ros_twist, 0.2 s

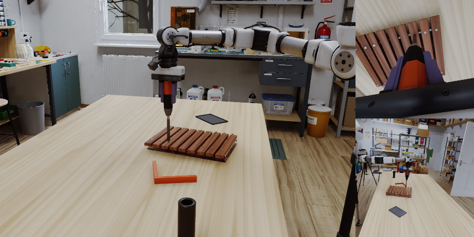R 814 -120 206, -1 0 -100, 97 -24 -1, 31. Base. Camera 604 1042 494, 14 -95 -29, -99 -15 1

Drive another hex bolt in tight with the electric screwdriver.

twist: {linear: {x: -0.007, y: -0.004, z: 0.000}, angular: {x: 0.00, y: 0.00, z: 0.00}}
gripper: {position: 0.000}
cmd_vel: {linear: {x: 0.000, y: 0.000}, angular: {z: 0.00}}
